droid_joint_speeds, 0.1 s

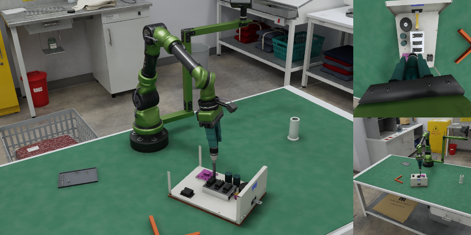R joints -11 15 -5 97 -13 72 128, 430 66 207, 13 9 -99, 58 -82 0, 30. Camera 1417 -569 905, -79 40 -46, 47 88 -4

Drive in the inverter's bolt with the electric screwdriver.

[-0.47, 0.02, -0.57, 0.00, 0.17, 0.02, -0.15, 1.00]
